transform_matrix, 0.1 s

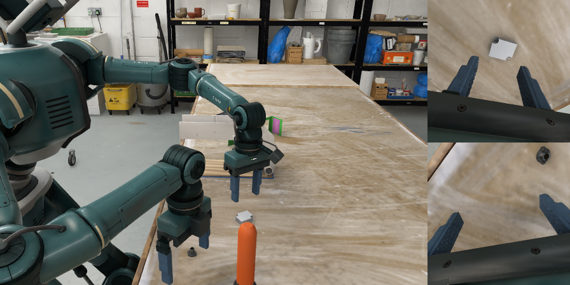R 422 -223 67, 0 0 -100, 49 87 0, 110. L 543 19 77, -1 0 -100, -80 -59 1, 56. Base. Camera 509 -793 560, -5 92 -39, 100 6 0
right matrix: -0.870 0.493 -0.001 0.422 0.493 0.870 -0.002 -0.223 0.000 -0.003 -1.000 0.067; gripper: 0.110
left matrix: 0.593 -0.805 -0.009 0.543 -0.805 -0.593 -0.001 0.019 -0.005 0.008 -1.000 0.077; gripper: 0.056
base: 0.000 0.000 0.000

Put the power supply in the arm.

left matrix: 0.550 -0.835 0.000 0.543 -0.835 -0.550 0.000 0.011 0.000 0.000 -1.000 0.061
